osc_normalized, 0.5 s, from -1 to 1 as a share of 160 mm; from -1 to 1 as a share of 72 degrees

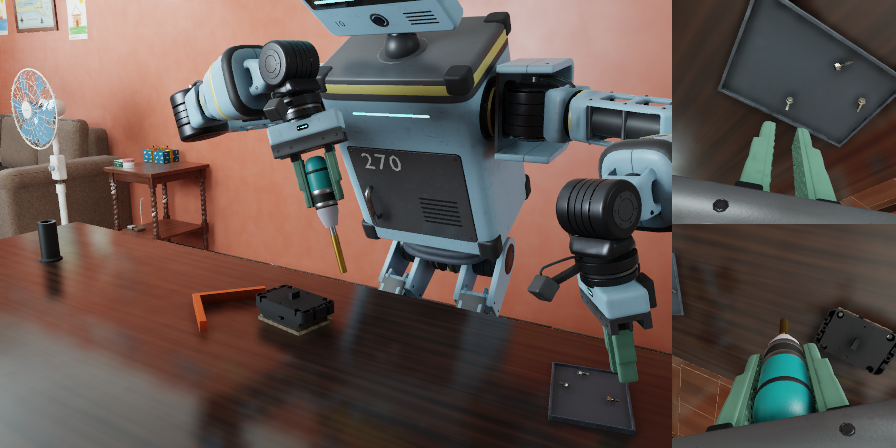R 492 69 224, 4 33 -94, 44 -85 -28, 35. L 463 503 52, -12 21 -97, -87 -50 0, 17. Base. Camera 1237 604 414, -80 -55 -25, -57 82 -1

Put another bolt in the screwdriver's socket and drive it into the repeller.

[0.000, 0.000, 0.000, 0.000, 0.000, 0.000, 1.00, -0.005, -0.008, -0.063, 0.040, 0.015, 0.000, 0.89, 0.000, 0.000, 0.000]
